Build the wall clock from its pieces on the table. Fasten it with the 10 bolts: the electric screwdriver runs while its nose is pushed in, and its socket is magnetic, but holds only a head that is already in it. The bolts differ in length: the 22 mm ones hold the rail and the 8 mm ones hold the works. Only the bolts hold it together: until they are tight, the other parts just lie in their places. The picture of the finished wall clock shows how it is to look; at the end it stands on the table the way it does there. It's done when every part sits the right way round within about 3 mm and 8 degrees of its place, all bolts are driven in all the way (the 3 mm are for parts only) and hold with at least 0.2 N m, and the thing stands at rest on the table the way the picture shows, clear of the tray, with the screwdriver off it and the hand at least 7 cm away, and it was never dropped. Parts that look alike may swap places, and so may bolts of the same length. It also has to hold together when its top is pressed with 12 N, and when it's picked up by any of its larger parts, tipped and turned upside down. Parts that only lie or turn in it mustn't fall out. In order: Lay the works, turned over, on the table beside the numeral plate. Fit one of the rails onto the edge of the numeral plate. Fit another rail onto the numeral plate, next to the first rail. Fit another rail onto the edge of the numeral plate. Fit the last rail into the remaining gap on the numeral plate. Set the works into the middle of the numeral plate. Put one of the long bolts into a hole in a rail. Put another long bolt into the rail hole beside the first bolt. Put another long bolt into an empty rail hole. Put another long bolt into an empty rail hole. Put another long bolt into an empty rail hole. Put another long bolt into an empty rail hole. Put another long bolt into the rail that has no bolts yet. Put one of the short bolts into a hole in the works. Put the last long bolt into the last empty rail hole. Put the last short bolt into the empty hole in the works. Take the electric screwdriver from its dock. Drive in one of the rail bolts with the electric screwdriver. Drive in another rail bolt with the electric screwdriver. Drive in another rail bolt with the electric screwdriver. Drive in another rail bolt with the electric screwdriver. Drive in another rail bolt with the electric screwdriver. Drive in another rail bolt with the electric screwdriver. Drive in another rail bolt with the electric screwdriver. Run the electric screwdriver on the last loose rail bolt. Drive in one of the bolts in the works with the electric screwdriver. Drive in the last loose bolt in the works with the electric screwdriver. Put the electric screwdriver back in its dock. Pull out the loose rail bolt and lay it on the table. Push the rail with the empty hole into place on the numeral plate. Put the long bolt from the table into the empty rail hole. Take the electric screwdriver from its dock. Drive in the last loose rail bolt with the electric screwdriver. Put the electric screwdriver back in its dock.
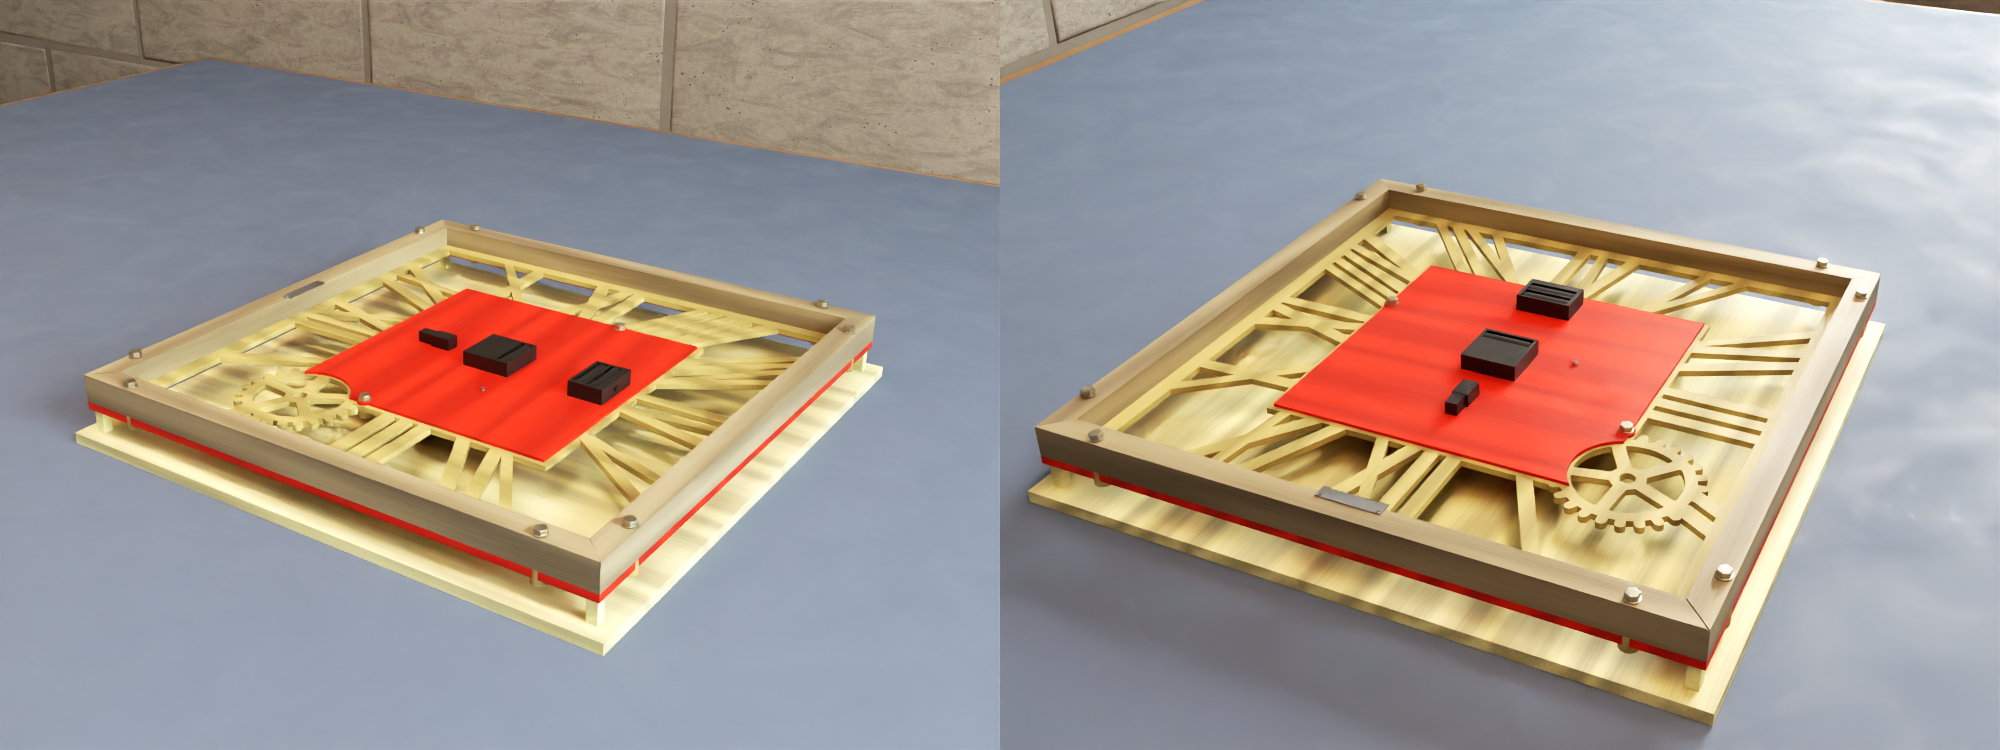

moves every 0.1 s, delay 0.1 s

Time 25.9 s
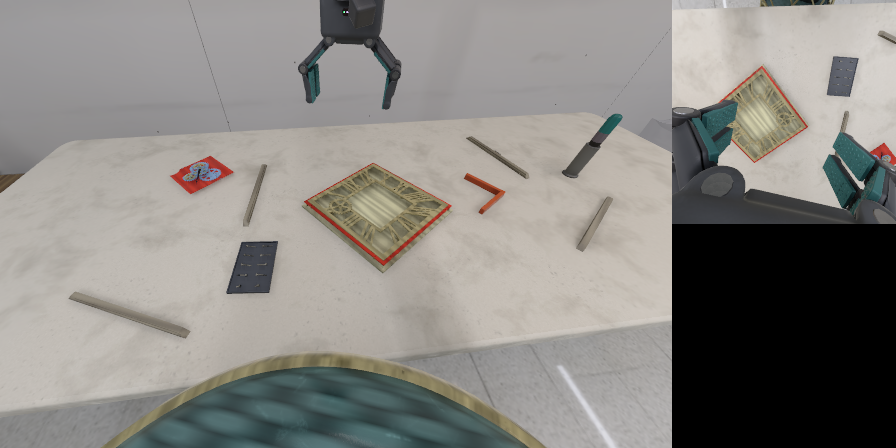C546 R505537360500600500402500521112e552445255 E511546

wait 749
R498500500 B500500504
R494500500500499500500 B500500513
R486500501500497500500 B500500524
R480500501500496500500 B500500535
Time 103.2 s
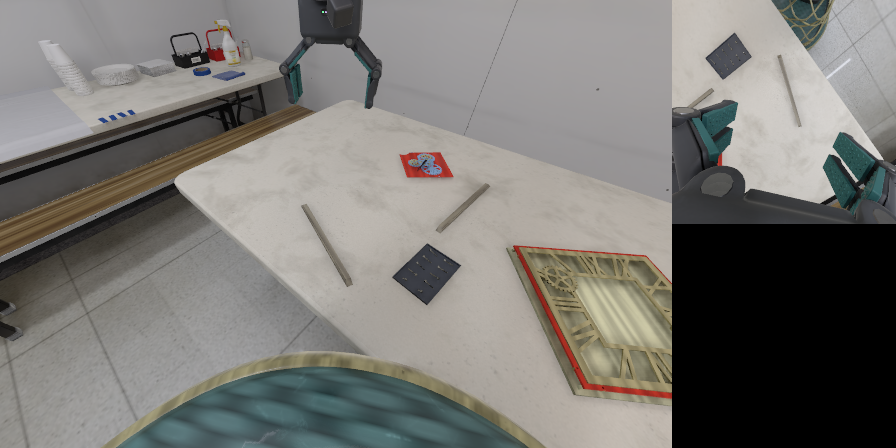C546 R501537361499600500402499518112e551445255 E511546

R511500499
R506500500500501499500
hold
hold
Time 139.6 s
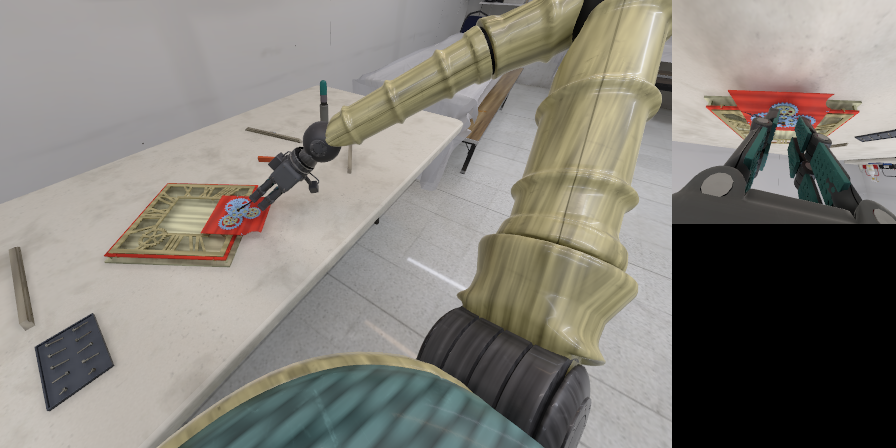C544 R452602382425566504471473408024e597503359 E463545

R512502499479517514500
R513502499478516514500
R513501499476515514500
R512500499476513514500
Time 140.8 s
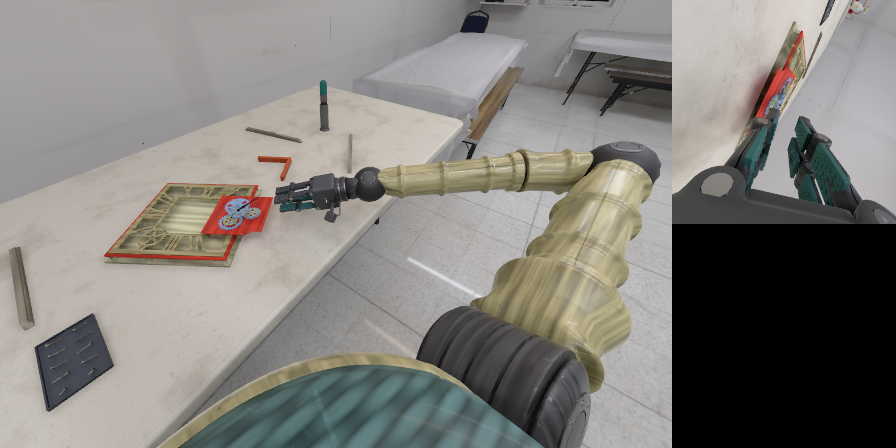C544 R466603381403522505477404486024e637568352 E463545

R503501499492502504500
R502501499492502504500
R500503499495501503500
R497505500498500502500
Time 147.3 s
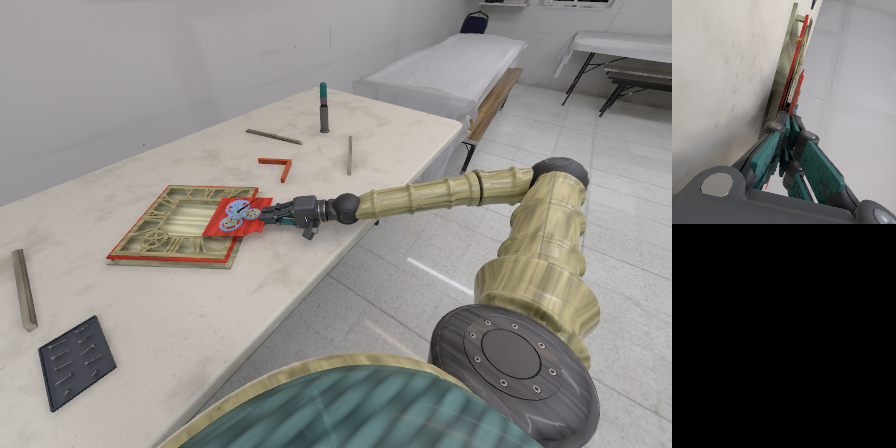C544 R451617382401514506486401501001e624580365 E463545

R500480500
R499477500
R499476500499500500500e502488499
R500474501498501501500
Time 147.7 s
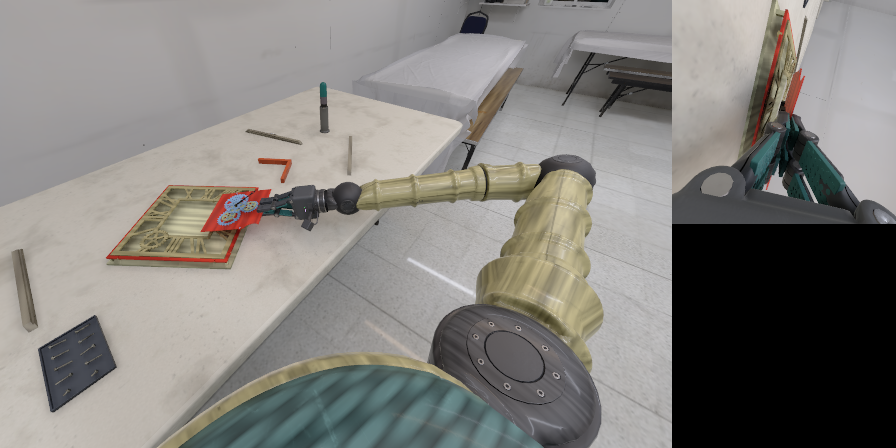C544 R451609382401515505485401502001e625578364 E463545

R501475501496501501500e503484498
R502479500492501500500
R504478501488502500500e504486497
R506478502483502501500
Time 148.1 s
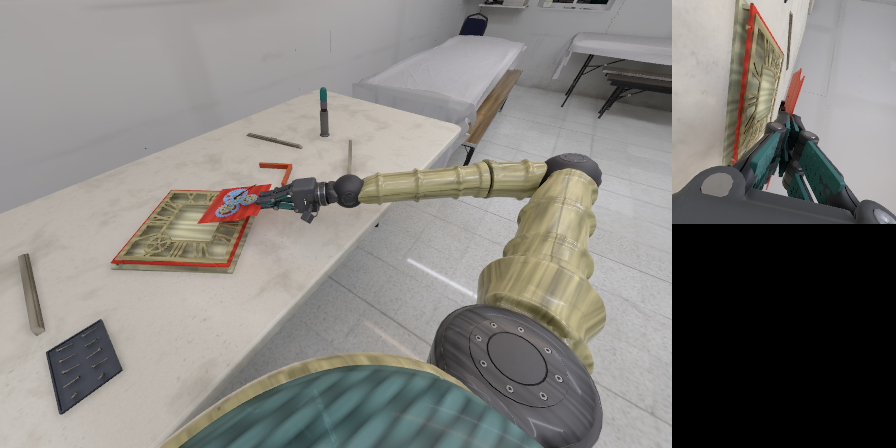C544 R452603382401516506485402514001e627576362 E463545

R508478503479503501500
R509483504475503501500
R509487504471504501500
R510492504468505501500
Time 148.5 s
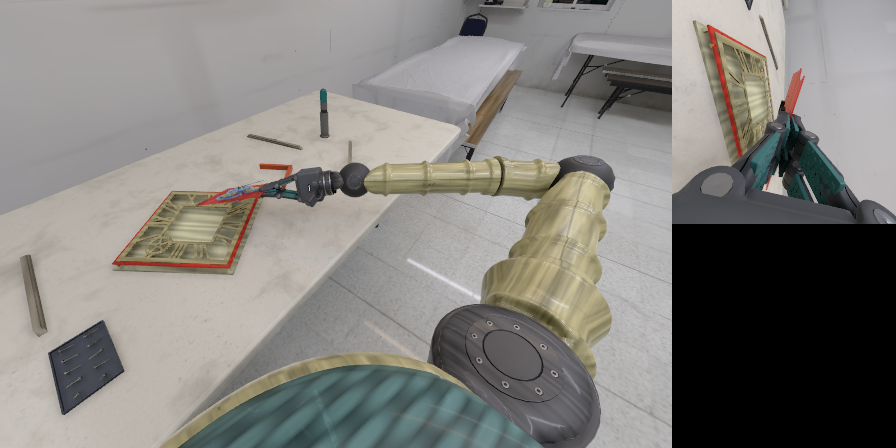C544 R456596384402517506488414549001e631576359 E463545

R512495504466506501500
R513498505464506501500e510502490
R513499506462507501500
R513499506460507501500e510506490
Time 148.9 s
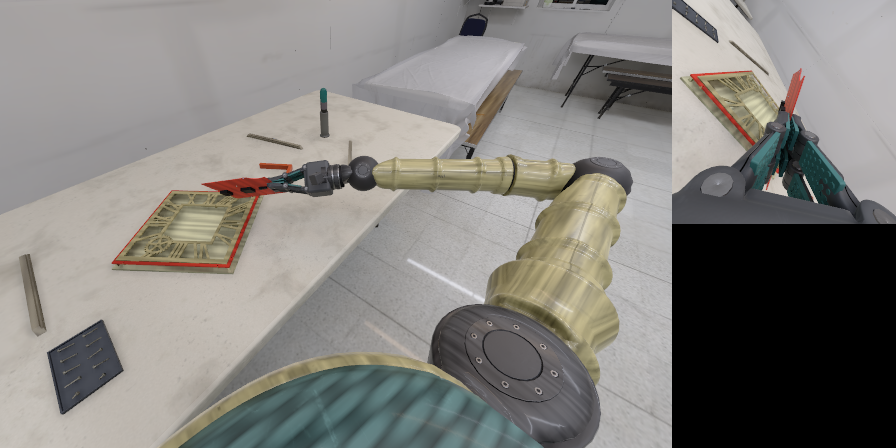C544 R463593387402518506498459591001e635574354 E463545

R514498505459507501500
R515499506459508501500e511507488
R514498505459508500500
R514500505458508500500e510507489
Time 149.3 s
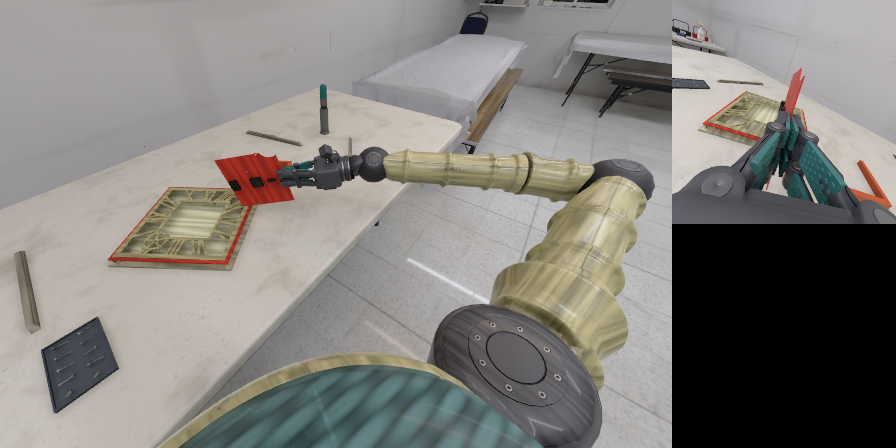C544 R469589389402520506510520598001e639573349 E463545

R515498506459508501500
R515499506460508501500e510507488
R514498506461508501500
R513499506463508501500e507506490
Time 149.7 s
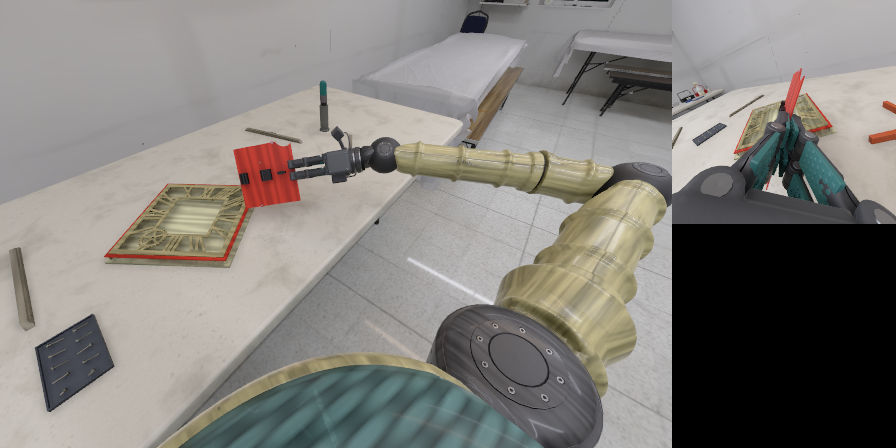C544 R475586391402521505518566573001e643572344 E463545

R512499506466508500500
R511501504468507500500
R510505504471506501500e505504492
R509512503474506501500
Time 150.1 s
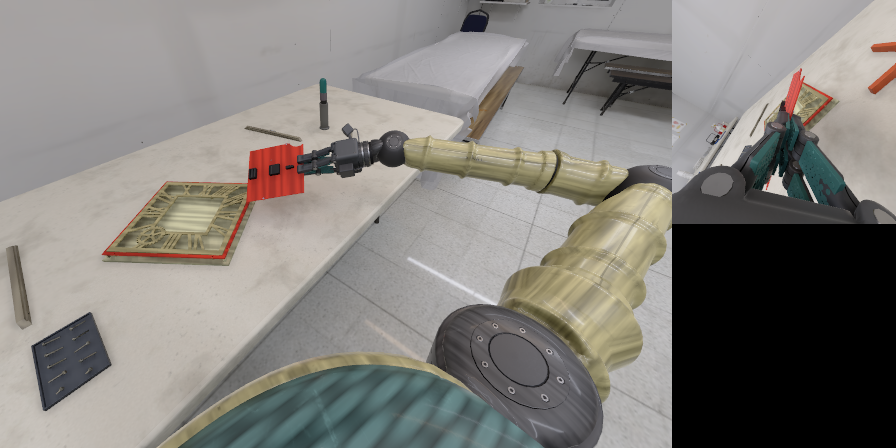C544 R480585394403522505523592531001e646571341 E463545

R508516504478505500500
R505518503482504500500
R502522502487503500500
R501523501491502500500
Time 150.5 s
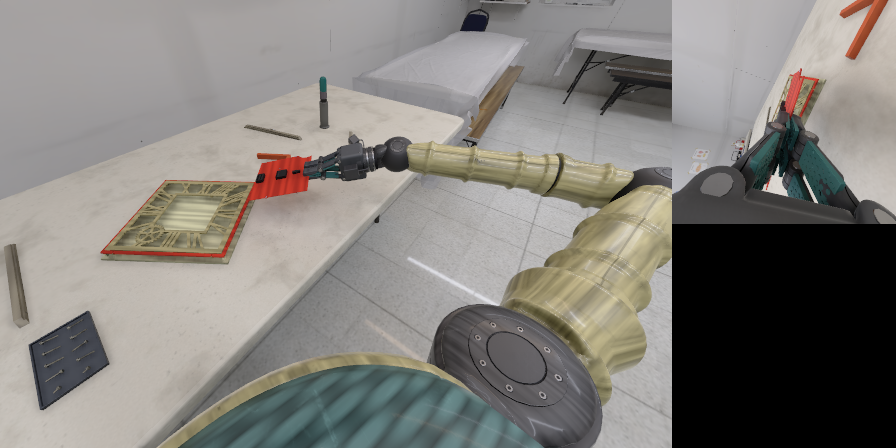C544 R483592395403523505523597503001e647571339 E463545

R501524500495501500500
R500525499
R500524499
R500521500
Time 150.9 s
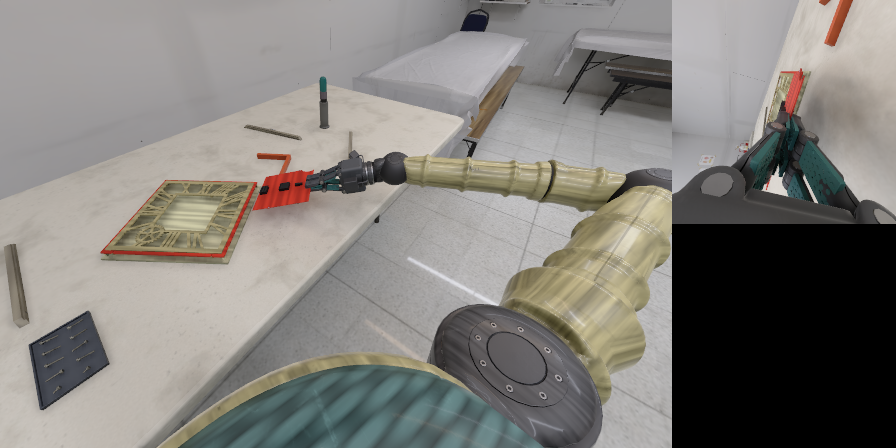C544 R483603395403523505523597498001e646572340 E463545

R500518500
R500515500
R501511499
R501507499
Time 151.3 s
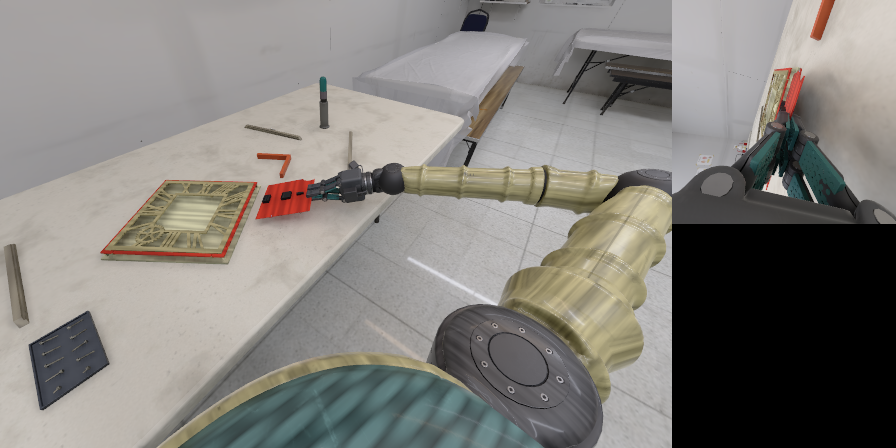C544 R484609395403523505523597498001e646573341 E463545

R500504499
hold
hold
R500499499
hold
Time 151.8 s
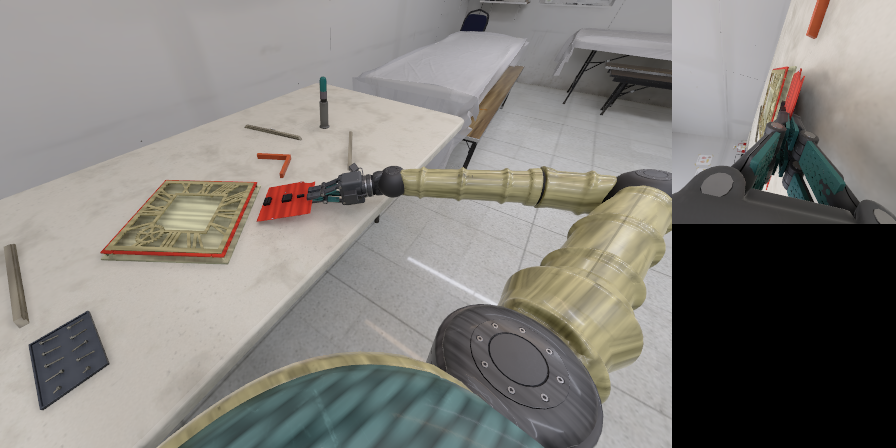C544 R484611395403523505523597498001e646573341 E463545

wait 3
R500501500
R500503499
R499504499
R499504499
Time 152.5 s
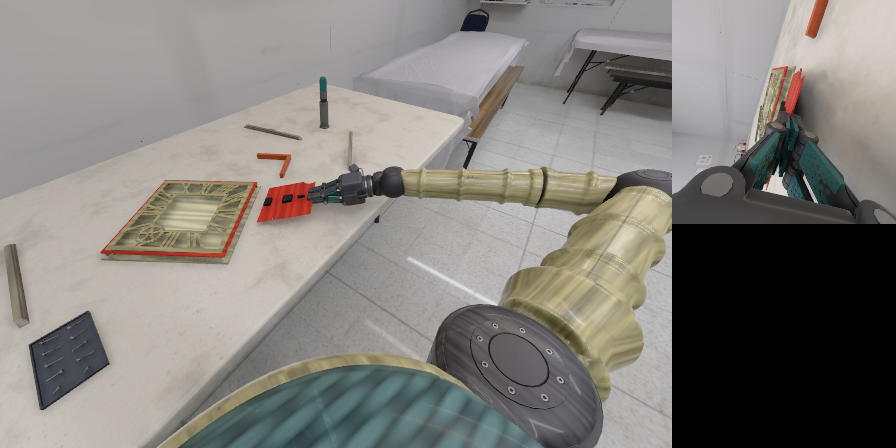C544 R484612395403523505523597498001e646573341 E463545

R499504500
R500503499
R500504499
R500504499
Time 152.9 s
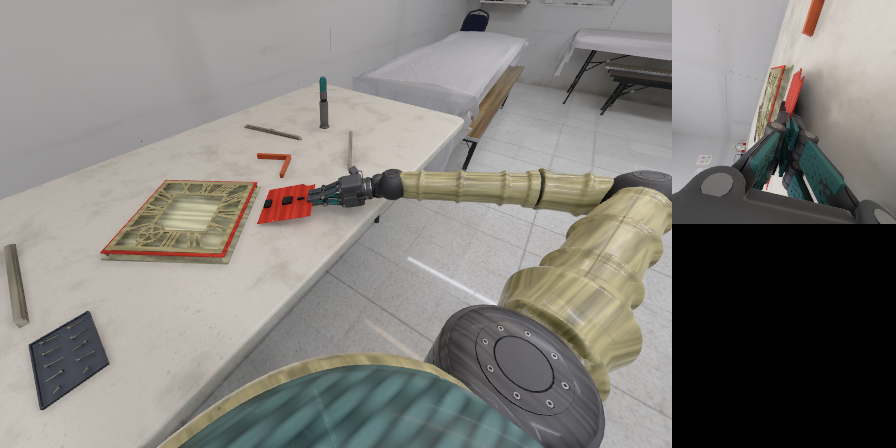C544 R484613395403523505523597498001e646574341 E463545

R499503500
R500499500
R499499500
hold
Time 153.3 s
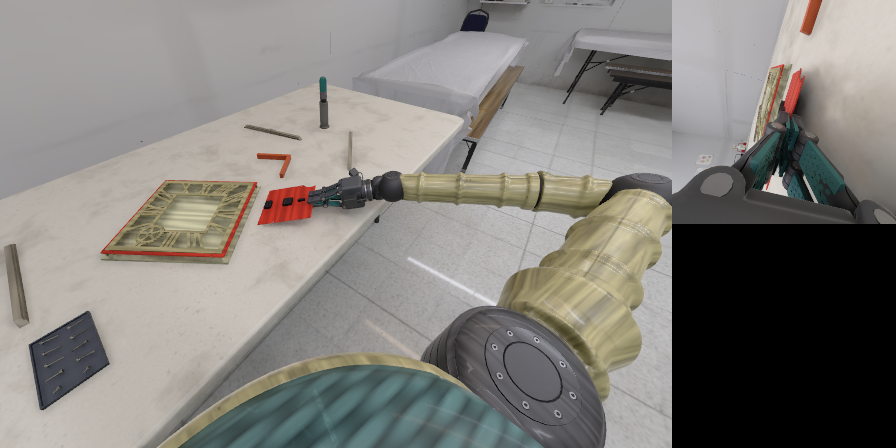C544 R484614395403523505523597498001e646575341 E463545

hold
hold
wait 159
R500500499500500500514
R500500499500500500510
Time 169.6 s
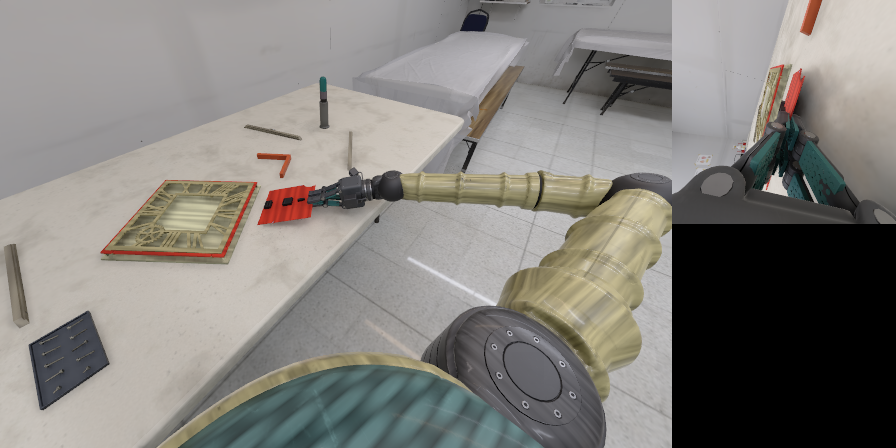C544 R484614395403523505523597498006e646575341 E463545

hold
hold
R503498499
R511496499
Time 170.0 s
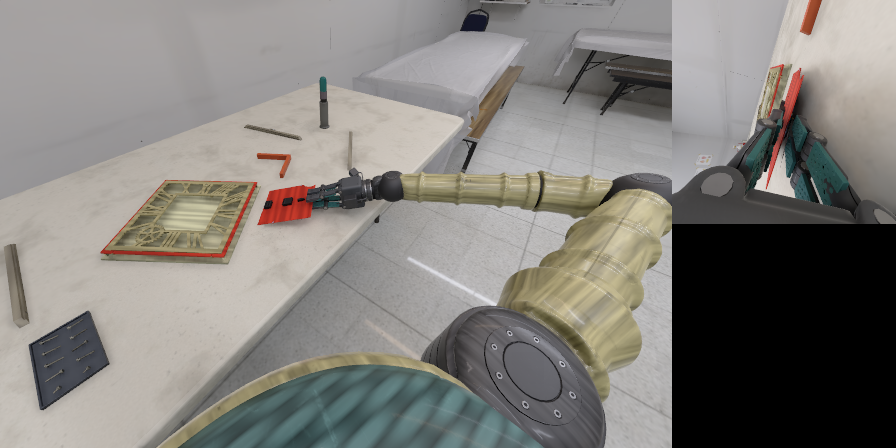C544 R484614394403523505523597498016e646575340 E463545

R516491499500500500520e512506483
R515483499
R509473500
R503463500
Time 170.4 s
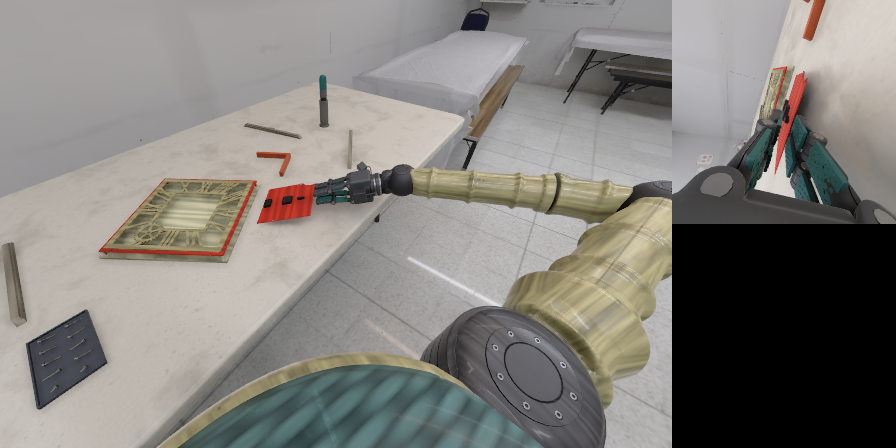C544 R490606394403523505523597498016e650575334 E463545

R499464499
R498471499
R499482499500500500500
R499492500
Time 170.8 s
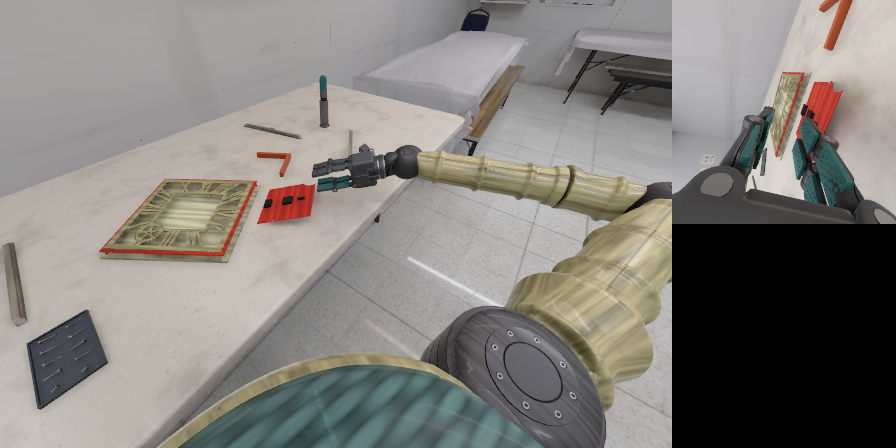C544 R490593394403523505523597498036e651574333 E463545

R499497500
hold
R500500499
hold
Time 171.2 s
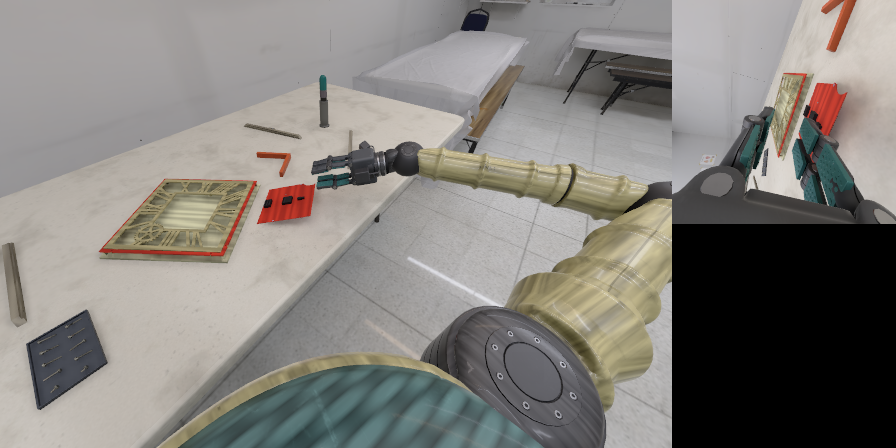C544 R490593394403523505523597498036e651574333 E463545

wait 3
R499500501
R498502504502501500500
R496503508504502499500
R495505512505502499500
